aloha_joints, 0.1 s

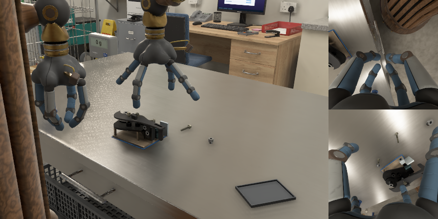R joints 41 72 -115 92 69 -67 -97, 649 -188 112, 0 -1 -100, -92 40 0, 180, tips 0 -100 179, 146 0 158, 0 100 179, -146 0 157. L joints 52 34 -114 117 31 -101 71, 404 16 108, 0 0 -100, -100 3 0, 29, tips 0 24 179, 24 0 179, 0 -24 179, -23 1 179. Torso joints 514. Base. Camera -404 -375 488, 92 14 -37, 15 -99 1
[0.906, 0.588, -1.986, 2.050, 0.539, -1.756, 1.233, 0.15, 0.000, 0.024, 0.179, 0.024, 0.000, 0.179, 0.000, -0.024, 0.179, -0.023, 0.001, 0.179, 0.712, 1.252, -2.014, 1.598, 1.209, -1.163, -1.696, 0.92, 0.000, -0.100, 0.179, 0.146, 0.000, 0.158, 0.000, 0.100, 0.179, -0.146, 0.000, 0.157, 0.514, 0.000, 0.000, 0.000]

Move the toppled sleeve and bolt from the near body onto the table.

[0.906, 0.588, -1.987, 2.050, 0.538, -1.755, 1.233, 0.14, 0.000, 0.024, 0.179, 0.024, 0.000, 0.179, 0.000, -0.024, 0.179, -0.024, 0.000, 0.179, 0.698, 1.251, -2.024, 1.575, 1.216, -1.147, -1.805, 0.84, 0.000, -0.093, 0.179, 0.146, 0.000, 0.157, 0.000, 0.089, 0.179, -0.146, 0.000, 0.157, 0.514, 0.000, 0.000, 0.000]
